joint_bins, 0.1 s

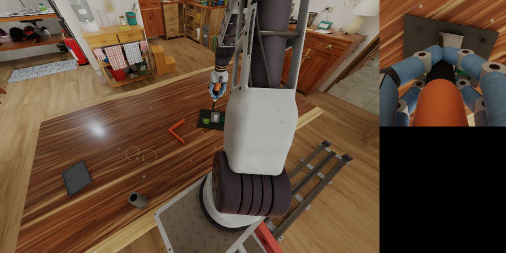R joints 38 33 104 -1 43 86, 711 -338 922, -1 -1 -100, -54 -84 1, 0, tips 20 -6 145, 18 5 146, -18 4 145, -18 -9 146. Torso joints 412. Base. Head -34 50. Camera 275 147 1379, 53 -36 -77, -56 -83 0

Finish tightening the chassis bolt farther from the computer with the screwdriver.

128 129 128 128 127 128 1 128 128 128 128 128 128 128 128 128 128 128 128 128 128 128 128 128 128
